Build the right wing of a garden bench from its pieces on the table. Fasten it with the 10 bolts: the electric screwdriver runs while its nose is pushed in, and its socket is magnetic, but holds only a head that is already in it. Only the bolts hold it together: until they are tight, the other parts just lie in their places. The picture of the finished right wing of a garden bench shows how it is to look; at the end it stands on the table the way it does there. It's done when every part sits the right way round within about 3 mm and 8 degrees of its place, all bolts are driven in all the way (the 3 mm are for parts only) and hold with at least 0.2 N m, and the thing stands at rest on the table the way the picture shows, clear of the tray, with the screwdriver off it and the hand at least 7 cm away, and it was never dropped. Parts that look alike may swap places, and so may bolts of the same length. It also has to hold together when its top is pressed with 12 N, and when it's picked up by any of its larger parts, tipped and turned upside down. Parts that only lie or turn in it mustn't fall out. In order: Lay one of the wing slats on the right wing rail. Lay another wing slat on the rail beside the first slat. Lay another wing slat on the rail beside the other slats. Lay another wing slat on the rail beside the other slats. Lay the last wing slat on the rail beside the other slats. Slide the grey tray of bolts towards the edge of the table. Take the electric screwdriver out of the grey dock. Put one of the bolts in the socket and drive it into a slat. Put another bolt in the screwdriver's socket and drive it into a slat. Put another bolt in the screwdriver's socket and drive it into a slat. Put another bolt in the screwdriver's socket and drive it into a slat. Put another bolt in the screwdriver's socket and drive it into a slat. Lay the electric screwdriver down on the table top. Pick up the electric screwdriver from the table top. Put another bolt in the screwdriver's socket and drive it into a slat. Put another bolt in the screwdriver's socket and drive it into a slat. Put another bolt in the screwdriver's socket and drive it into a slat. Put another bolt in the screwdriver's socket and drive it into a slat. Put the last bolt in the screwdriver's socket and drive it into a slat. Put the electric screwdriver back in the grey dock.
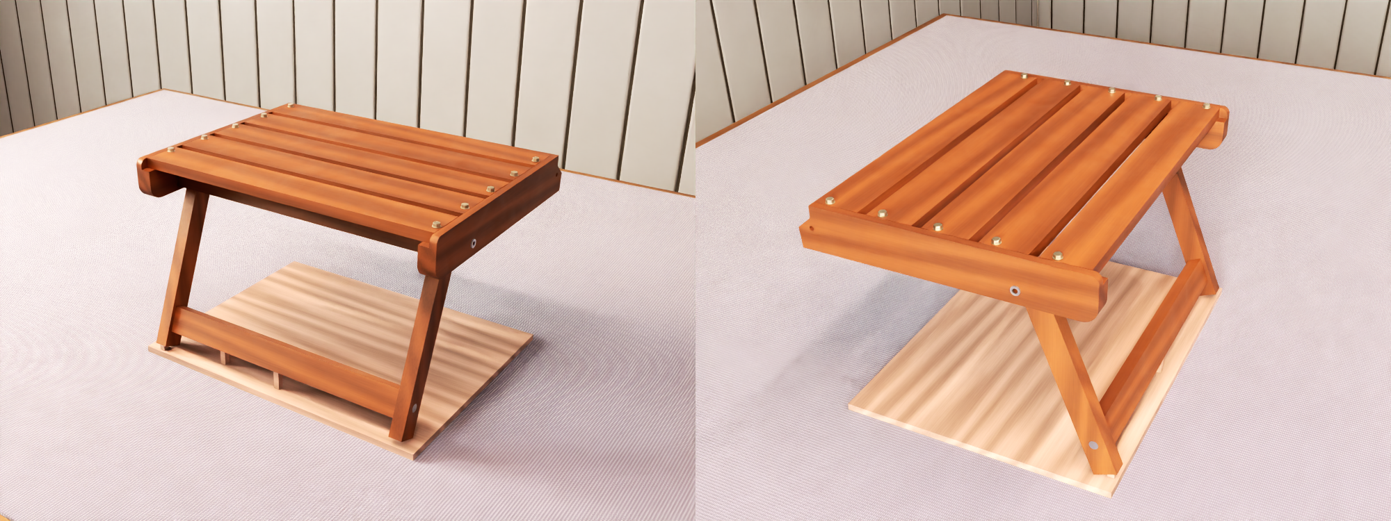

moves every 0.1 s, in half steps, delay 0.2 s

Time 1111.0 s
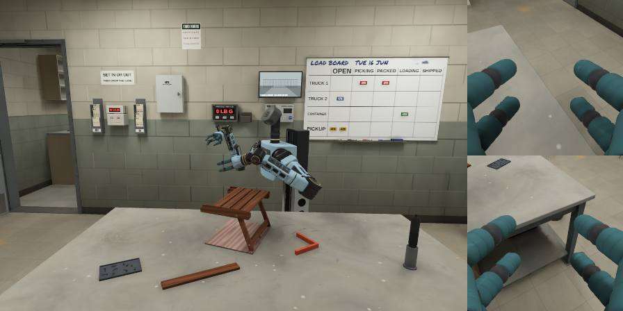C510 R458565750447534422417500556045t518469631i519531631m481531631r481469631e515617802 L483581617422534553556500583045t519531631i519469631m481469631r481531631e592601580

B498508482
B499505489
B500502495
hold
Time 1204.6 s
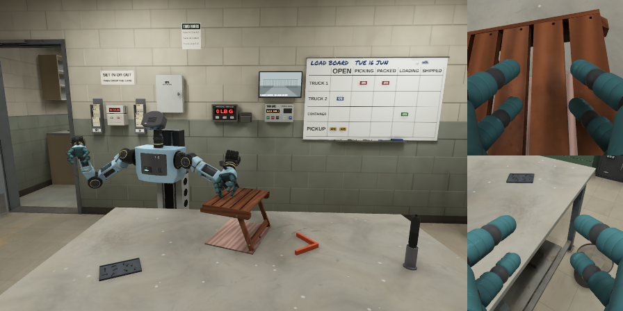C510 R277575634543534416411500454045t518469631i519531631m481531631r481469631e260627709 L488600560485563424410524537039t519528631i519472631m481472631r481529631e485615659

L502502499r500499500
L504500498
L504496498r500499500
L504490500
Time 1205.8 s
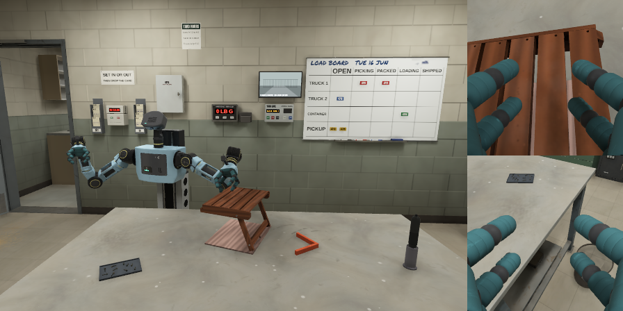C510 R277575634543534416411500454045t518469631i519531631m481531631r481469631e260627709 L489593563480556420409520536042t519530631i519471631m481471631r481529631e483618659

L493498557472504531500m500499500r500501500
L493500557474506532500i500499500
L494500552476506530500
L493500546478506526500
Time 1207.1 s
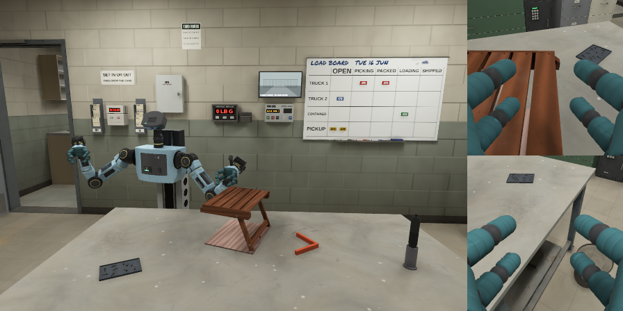C510 R277575634543534416411500454045t518469631i519531631m481531631r481469631e260627709 L486592580463521410407500538045t519531631i519469631m481469631r481531631e469638663

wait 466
Lt500504501i500496501m500496501r500504501
Lt500514503i500486503m500486503r500514503
Lt500526502i500474502m500474502r500526502
Lt500527500i500470500m500471500r500530500
Lt500523497i500476497m500475497r500525497
Lm500485497r500515497
Li500493498
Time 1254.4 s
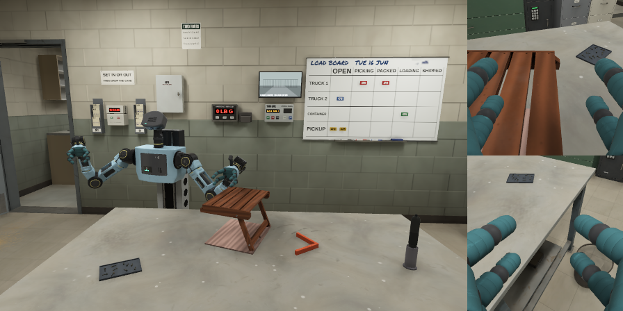C510 R277575634543534416411500454045t518469631i519531631m481531631r481469631e260627709 L486592580463521410407500538096t519557634i519444634m481445633r481556634e469638663

hold
hold
hold
hold
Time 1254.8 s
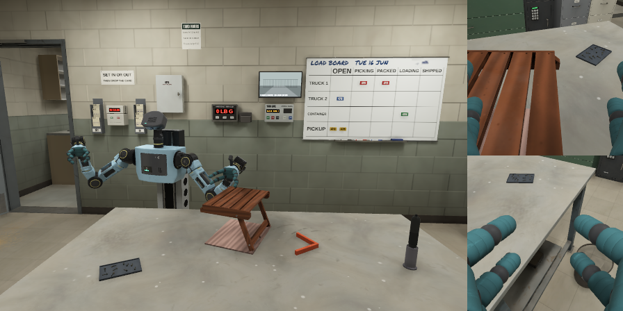C510 R277575634543534416411500454045t518469631i519531631m481531631r481469631e260627709 L486592580463521410407500538112t519566631i519434631m481434631r481566631e469638663

Lt500497500i500503500m500502500r500497500
L494498502502500499500t500496501i500507502m500507502r500493502
L488496503504500498500t500490503i500516504m500517504r500484504
L476494504509500496500t500481504i500530505m500531505r500470505
L463490505514498496500t500476503i500536502m500537502r500464502
L448486504517498495500t500476501i500537498m500537498r500463498
L437482505521498493500t500482498i500528495m500527495r500472495
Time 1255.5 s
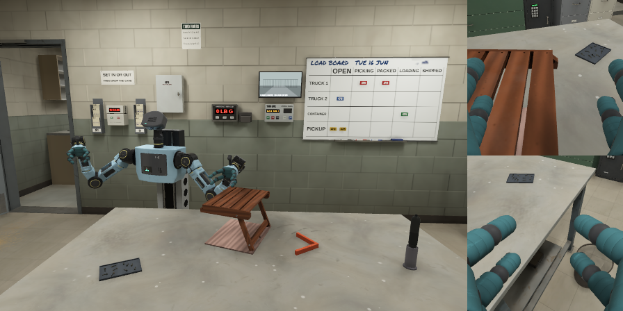C510 R277575634543534416411500454045t518469631i519531631m481531631r481469631e260627709 L483591580463524410407500538083t519552635i519453635m481454635r481547636e470637664

L429482506525498492500t500485496i500520492m500520492r500480492
L427480507527498491500t500484493i500517490m500516490r500484490e535462496
L427482507527498491500t500486493i500513491m500512489r500488491
L429482506525498492500i500507495m500506493r500493495
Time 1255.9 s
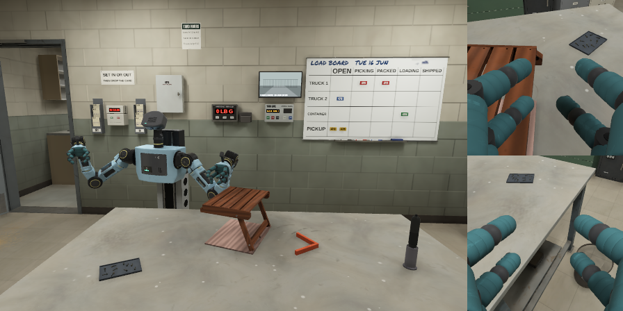C510 R277575634543534416411500454045t518469631i519531631m481531631r481469631e260627709 L472589580466537414407499536026t519528633i519486630m481487630r481514631e474633663

L435484505523498493500t500497497i500501497m500500495r500499497
L444486506519498494500t500500498i500498499m500499497r500500498
L457490505516500496500t500499490i500499484m500501482r500499483
L472492505510500498500t500493479i500504475m500506475r500494474
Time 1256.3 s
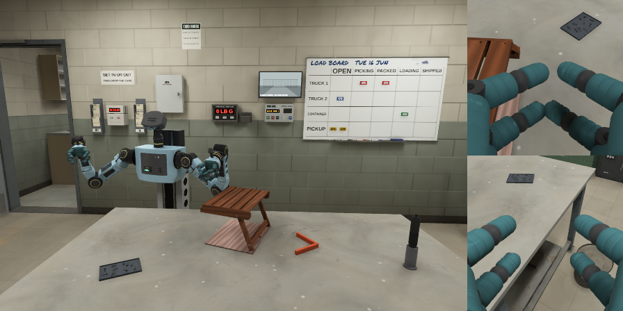C510 R277575634543534416411500454045t518469631i519531631m481531631r481469631e260627709 L461587581470551420406498534006t519517626i519495624m481493622r481507625e480625661

L484494504t500487472i500508470m500510472r500491469
L494496502t500495492i500497497m500500498r500501496
Lt500500501i500492506m500495505r500505503
Li500493508r500504505
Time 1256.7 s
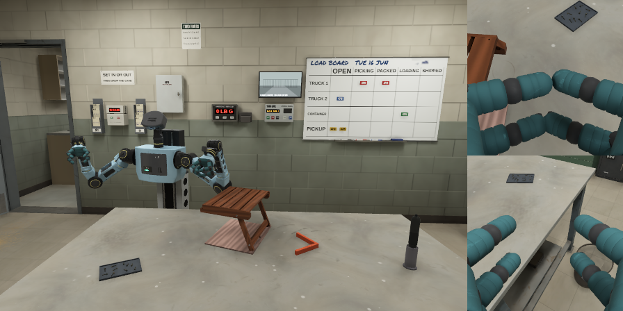C510 R277575634543534416411500454045t518469631i519531631m481531631r481469631e260627709 L456585582471556423406498533000t519509605i519498601m481495602r481505604e482621659

Li500495504
hold
hold
R501494502 L499494503
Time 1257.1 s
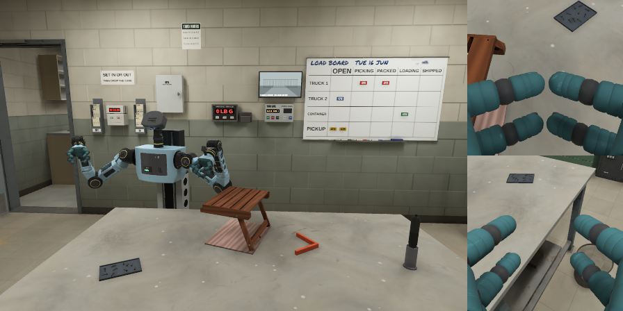C510 R277575634543534416411500454045t518469631i519531631m481531631r481469631e260627709 L456585581471556423406498534003t519510609i519491609m481490609r481510609e482621659

R501480502e500480500 L499480503e503478501
R499462503e500462500 L501462502e501460502
R499450503e503450501 L501450502e501448502
R500452504e503452501 L501452502
R501464502 L499464503
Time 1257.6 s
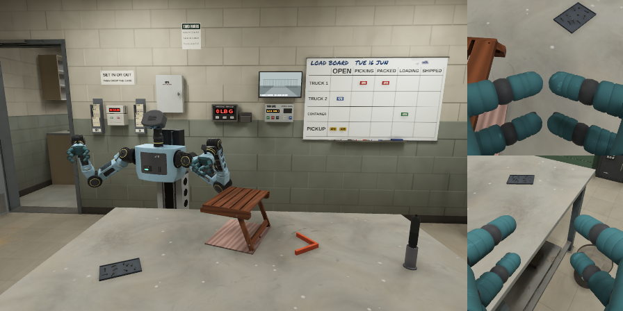C510 R277571634543534416411500454045t518469631i519531631m481531631r481469631e260622709 L456581581471556423406498534003t519510609i519491609m481490609r481510609e482616660

hold
hold
hold
hold
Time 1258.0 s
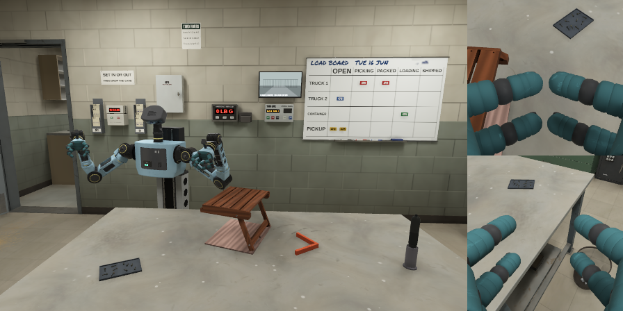C510 R277566634543534416411500454045t518469631i519531631m481531631r481469631e260618709 L456576581471556423406498534003t519510609i519491609m481490609r481510609e482612660

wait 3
B500500499
B499502493
B496506483
B494510472
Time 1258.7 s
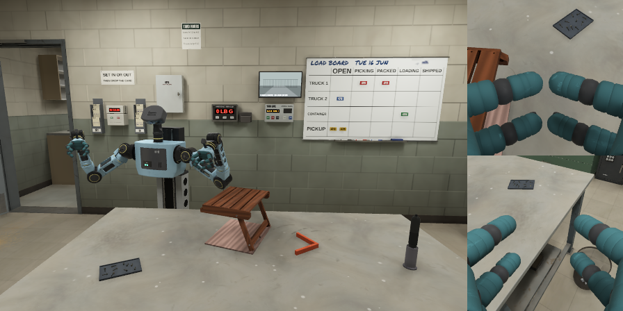C510 R277565634543534416411500455045t518469631i519531631m481531631r481469631e260618710 L455576581471556423406498534003t519510609i519491609m481490609r481510609e482612659

B493514462
B491517453
B489520444
B488522437
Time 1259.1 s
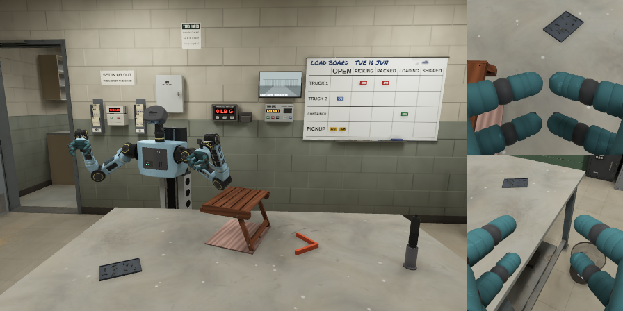C510 R275565645535534413407500463045t518469631i519531631m481531631r481469631e266618724 L447576575464556426410498543003t519510609i519491609m481490609r481510609e481612649

B488524431
B487526426
B486528423
B485528421
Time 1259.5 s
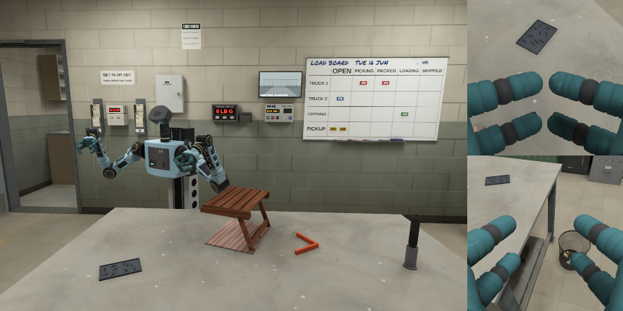C510 R274565668517534407402500482045t518469631i519531631m481531631r481469631e281618748 L429576566450556434420498560003t519510609i519491609m481490609r481510609e476612630

B486528421
B486528422
B486527425
B487525430
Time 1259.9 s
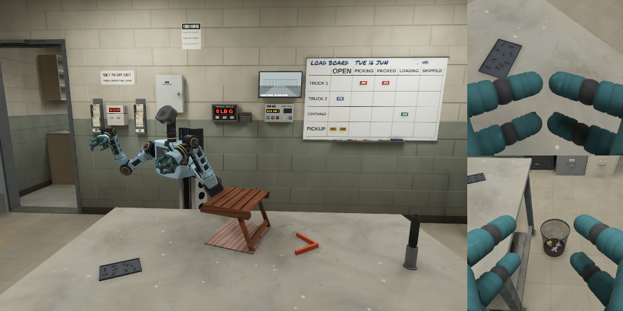C510 R279565696494534406400500506045t518469631i519531631m481531631r481469631e305618771 L405576559435556448436498577003t519510609i519491609m481490609r481510609e466612610

B488523435
B489521442
B491518450
B492514459
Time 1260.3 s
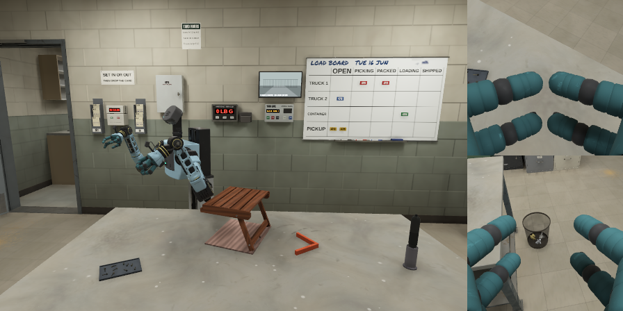C510 R288565717475534409404500527045t518469631i519531631m481531631r481469631e328618786 L383576558426556463454498589003t519510609i519491609m481490609r481510609e454612596

B494511469
B496507479
B498503490
L501498502
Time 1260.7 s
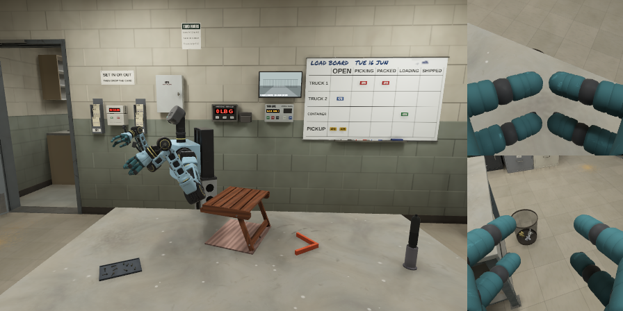C510 R295565728465534413407500538045t518469631i519531631m481531631r481469631e341618791 L371576559422556472464498593003t519510609i519491609m481490609r481510609e447612589

hold
hold
hold
hold
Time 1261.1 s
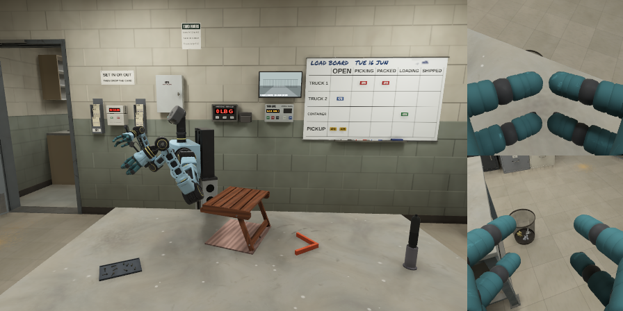C510 R296565730464534413408500539045t518469631i519531631m481531631r481469631e342618792 L370576559422556472465498594003t519510609i519491609m481490609r481510609e447612589

hold
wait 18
L503504497
L507510491501500497500
L512524478503500492500
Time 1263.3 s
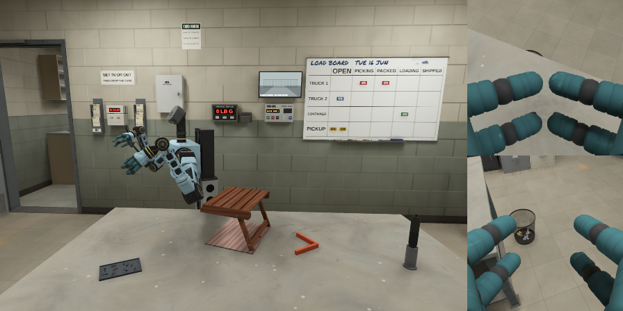C510 R296565730464534413408500539045t518469631i519531631m481531631r481469631e342618792 L370576559422556472465498594003t519510609i519491609m481490609r481510609e447612589

L516538465504498490500
L520554450505498485500
L527568439506498482500
L530576431507498480500
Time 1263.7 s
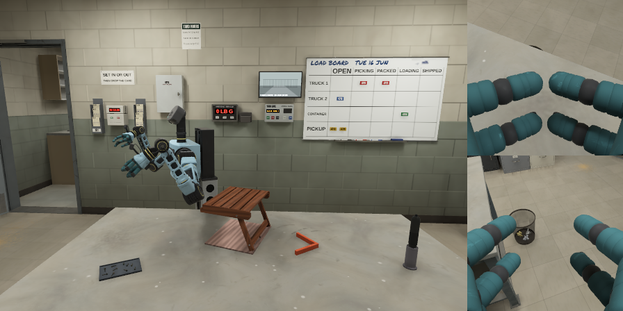C510 R296565730464534413408500539045t518469631i519531631m481531631r481469631e342618792 L372581555425560473465497594003t519510609i519491609m481490609r481510609e448613590

L531580429508496477500
L533580428508496477500
L533582428508496477500
L533582428508496477500
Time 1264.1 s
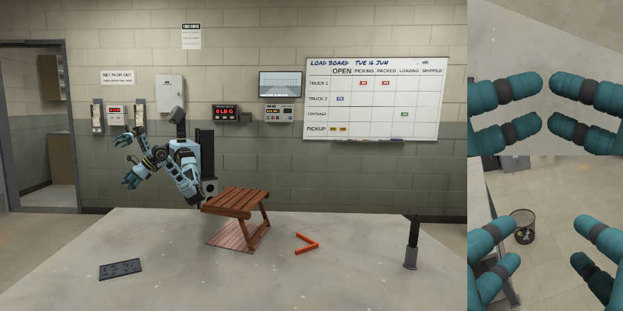C510 R296565730464534413408500538045t518469631i519531631m481531631r481469631e342618792 L377594543433570476464497593003t519510609i519490609m481490609r481510609e449614591

L533584428507496475500
L532580426505496476500
L529580425505496476500
L529578425506496478500e500462480
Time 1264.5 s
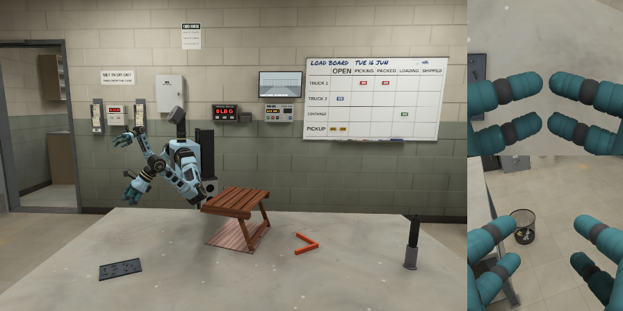C510 R296565730464534413408500538045t518469631i519531631m481531631r481469631e342618792 L383609530443579479462497592003t519510609i519490609m481490609r481510609e450611590

L529580425506496478500
L530580427506496478500
L529580429504496479500
L527576439503496481500
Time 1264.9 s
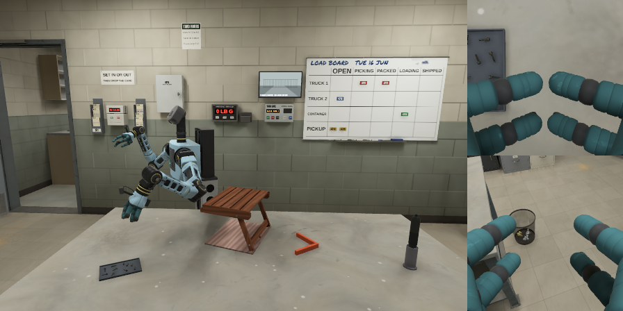C510 R296565730464534413408500539045t518469631i519531631m481531631r481469631e342618792 L388623517454587482460498592003t519510609i519490609m481490609r481510609e449604586

L524572449502496484500
L520564464500498489500
L512552478500498494500
L506540489
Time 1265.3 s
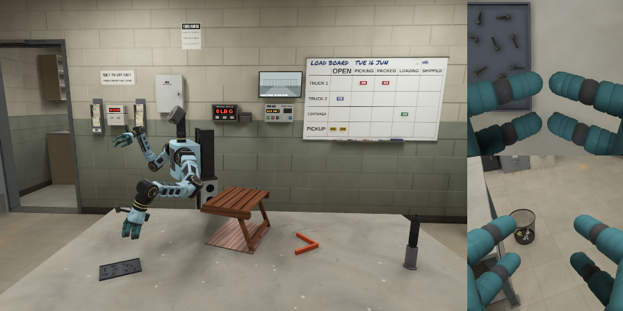C510 R296565729464534413408500539045t518469631i519531631m481531631r481469631e342618792 L392637507464592485459499591003t519510609i519490609m481490609r481510609e445599583

L502526495
hold
L500504500
hold
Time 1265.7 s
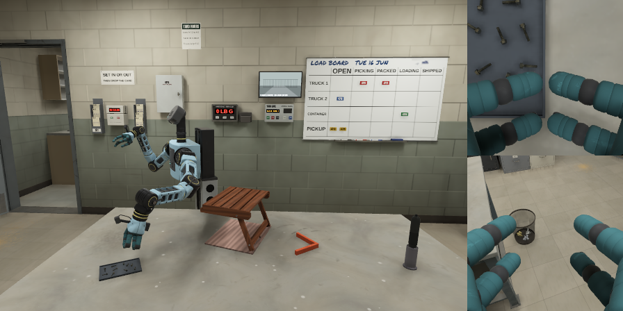C510 R296565729464534413408500539045t518469631i519531631m481531631r481469631e342618792 L393644505466593485459500591003t519510609i519490609m481490609r481510609e443600583

hold
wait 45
L502502504
L502508504
L502520504
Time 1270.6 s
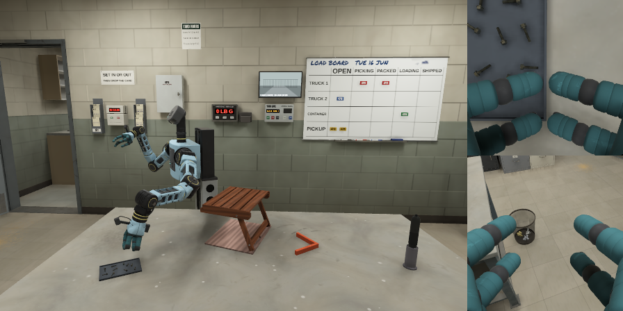C510 R296565729464534413408500539045t518469631i519531631m481531631r481469631e342618792 L393645505466593484458500591003t519510609i519490609m481490609r481510609e443600583

L502530504
L502536504
L501536502499500498500
L503528501
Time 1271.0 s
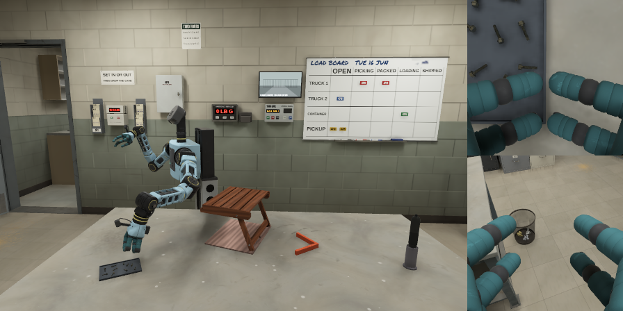C510 R296565729464534413408500539045t518469631i519531631m481531631r481469631e342618792 L393648505466593485459500591003t519510609i519490609m481490609r481510609e442602584

L501520502
L501512502
L501508502
hold
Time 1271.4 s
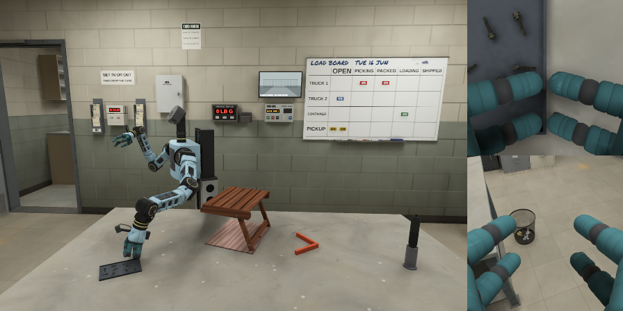C510 R296565729464534413408500539045t518469631i519531631m481531631r481469631e342618792 L393654505467593484459500591003t519510609i519490609m481490609r481510609e441603584

hold
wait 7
L502500504
hold
L501502502
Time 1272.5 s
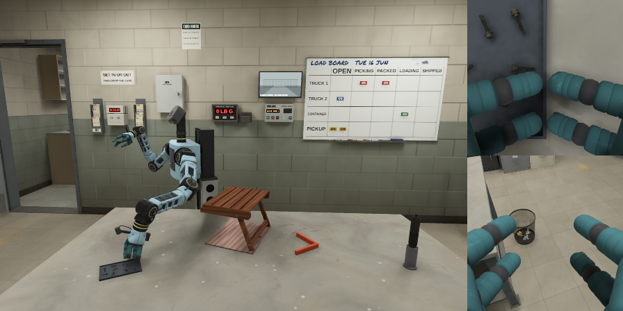C510 R296565729464534413408500539045t518469631i519531631m481531631r481469631e342618792 L393654505467593484459501591003t519510609i519490609m481490609r481510609e441604584

hold
hold
L501500502
hold
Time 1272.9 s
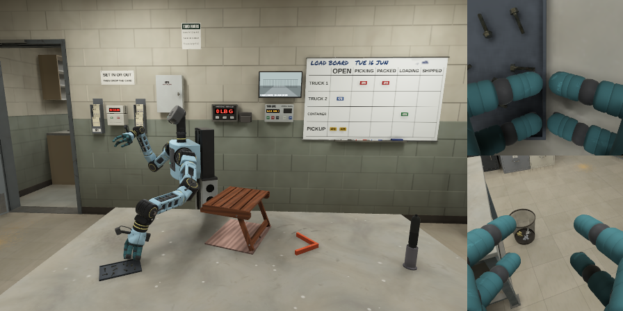C510 R296565729464534413408500539045t518469631i519531631m481531631r481469631e342618792 L393655505467593484459501591003t519510609i519490609m481490609r481510609e441604584

hold
L501498502
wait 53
L502500504
hold
L501502502
hold
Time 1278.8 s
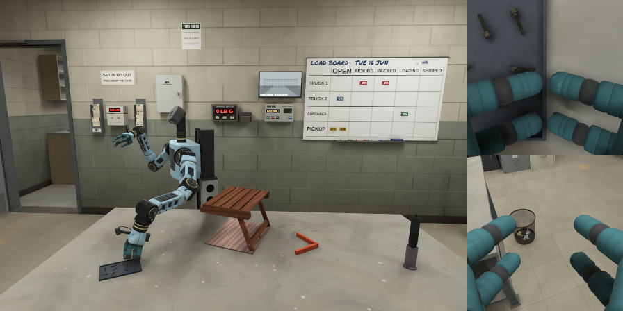C510 R296565729464534413408500539045t518469631i519531631m481531631r481469631e342618792 L393655505467593484459501591003t519510609i519490609m481490609r481510609e441604584

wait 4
Lm500499502
Lt500495500i500504500m500504501r500495500
Li500505500
Lt500495500m500504501r500495500
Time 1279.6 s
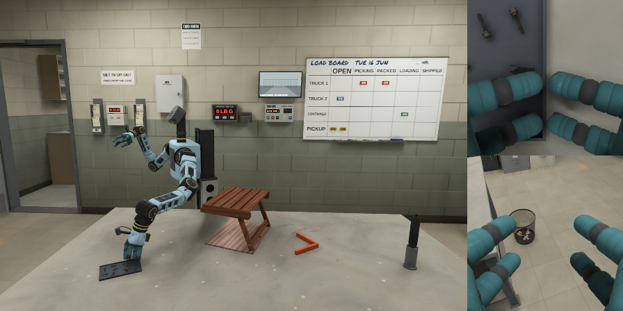C510 R296565730464534413408500539045t518469631i519531631m481531631r481469631e342618792 L393655505467593484459501591003t519510609i519490609m481490608r481510609e441604584

Lt500499499i500501499m500501500r500499499
Lt500498498i500503497m500503498r500497497
hold
Lt500497498i500505497m500504498r500496497
Li500504498m500503499r500497499
hold
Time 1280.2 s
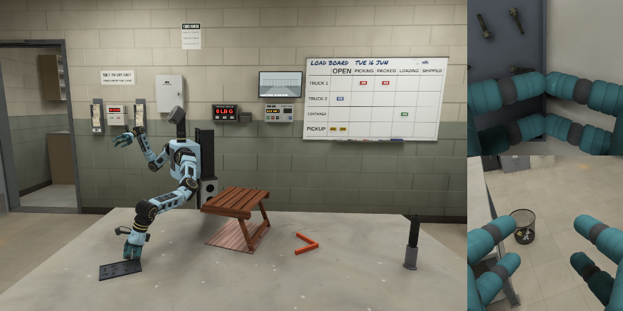C510 R296565730464534413408500539045t518469631i519531631m481531631r481469631e342618792 L393655505467593484459501591000t519506609i519494609m481494608r481505608e441604584

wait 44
L502500504
L502500504500498500500
L500500506
L499500509501496502500
L497500514501496502500m500504498
L494502518501494502500t500497498i500505497m500505497r500497498
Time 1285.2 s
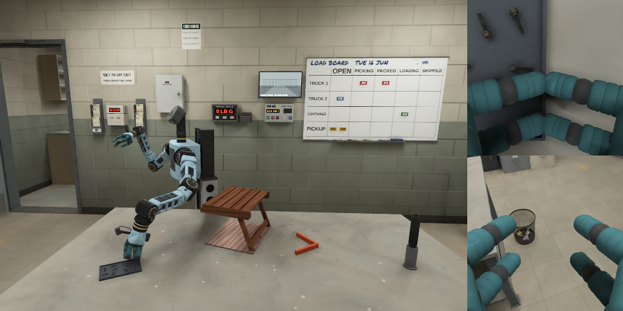C510 R296565729464534413408500539045t518469631i519531631m481531631r481469631e342618792 L393655505467593484458501591000t519506609i519494609m481494608r481504608e442604584

L492502523500492500500m500507496r500497498
L489504526500492500500t500496497i500506496m500509495r500497498
L489506531500490500500i500506496m500510494r500498498
L486506534501490502500t500495497i500507495m500512493r500498498
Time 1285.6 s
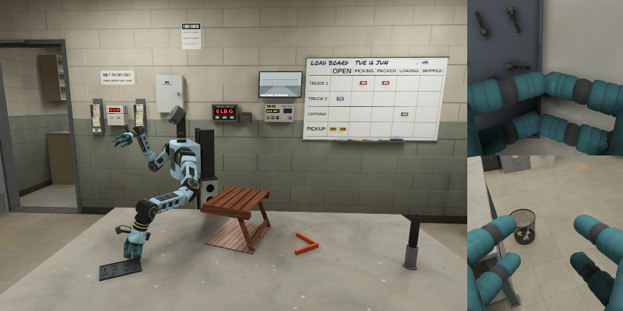C510 R296565729464534413408500538045t518469631i519531631m481531631r481469631e342618791 L393655507467593483455501589000t519506609i519494608m481490610r481501606e444605585

L486506538501488502500r500498498
L485506541503488501500t500495496i500508494m500513491r500497498
L484504544503486501500t500495496m500513492
L482504544501486502500t500494495i500509493m500513491r500497497
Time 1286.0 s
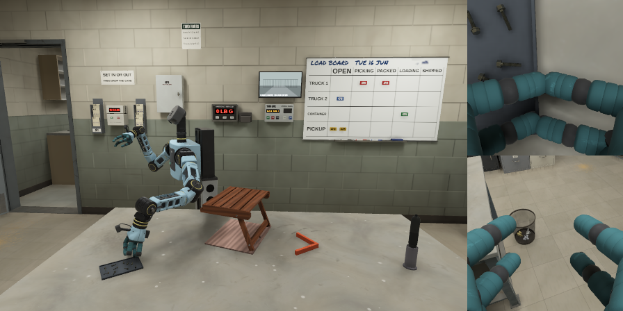C510 R296565729464534413408500538045t518469631i519531631m481531631r481469631e342618791 L391655511468593480450501587000t519505609i519494608m481490610r481500605e448608588

L480504545501488502500m500514491r500496497
L480502545501488502500i500510493
L481504547501488502500
L481506549503488501500t500496497i500507495m500511493r500499499
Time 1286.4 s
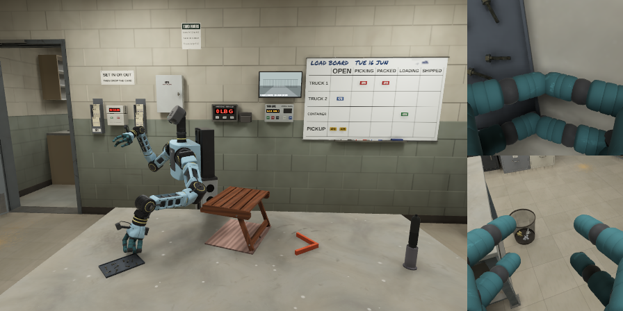C510 R296565729464534413408500539045t518469631i519531631m481531631r481469631e342618792 L388655517470593478445501583000t519505608i519494608m481490610r481500605e451611590

L482506551503490501500t500498499i500503498m500508496r500502501
L482508551503490501500
L482508551503490501500
L481508549501490502500e512514514
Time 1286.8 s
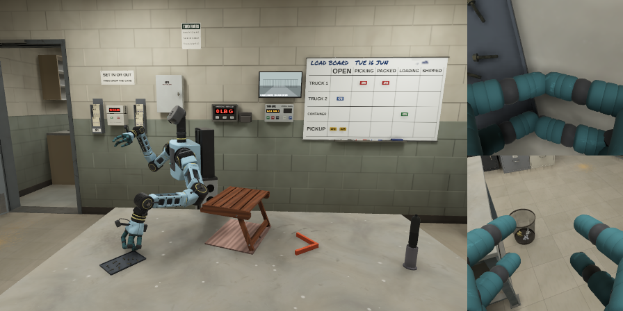C510 R296565729464534413408500539045t518469631i519531631m481531631r481469631e342618791 L385654523471593476440501580000t519506609i519494609m481486612r481500605e453613592

L482506546501490502500
L482506546501492502500
L482506546503492501500
L481506547503492501500
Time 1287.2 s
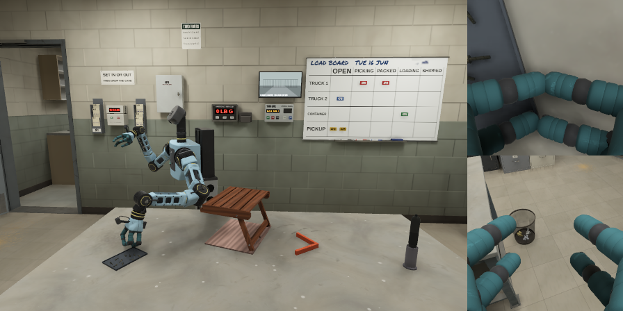C510 R296565729464534413408500539045t518469631i519531631m481531631r481469631e342618792 L382654530472593475436501577000t519506609i519494609m481488611r481502606e454615594

L481506547501492502500
L481506547501494502500
L482506546501494502500
L482506546503494501500
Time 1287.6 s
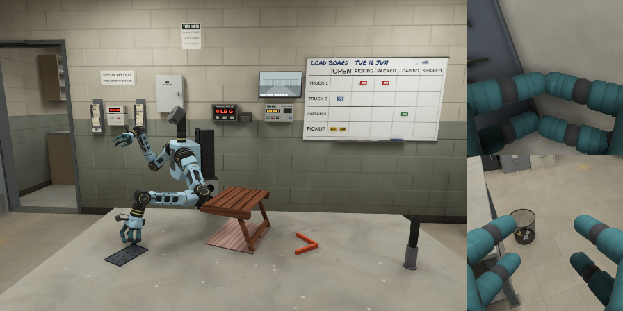C510 R296565729464534413408500539045t518469631i519531631m481531631r481469631e342618792 L379654537473593474433501574000t519506609i519494609m481488611r481502606e455617596

L482506546503494501500
L482506546
L482506546501494502500
L482506546
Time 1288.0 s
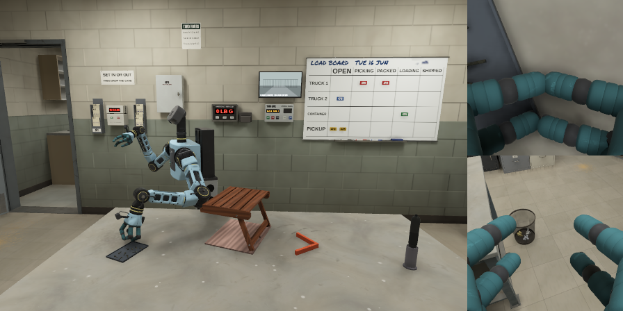C510 R296565729464534413408500539045t518469631i519531631m481531631r481469631e342618792 L376654543474593474431501572000t519506609i519494609m481488611r481502606e455618597

L482506544
L482506544501496502500e500504504
L481506547
L482506546503496501500
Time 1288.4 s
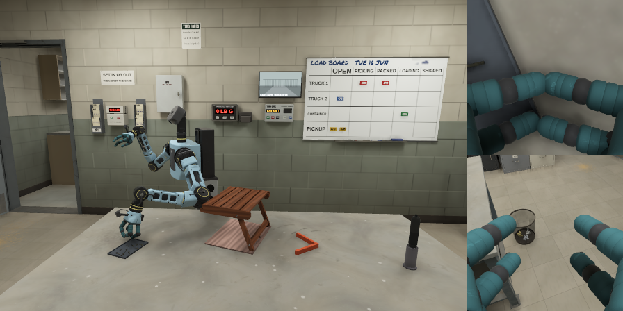C510 R296565729464534413408500539045t518469631i519531631m481531631r481469631e342617792 L374654550474593473429501571000t519506609i519494609m481488611r481502606e455619598

L482506546503496501500
L482506546
L482506546500496500500
L481506547500496500500
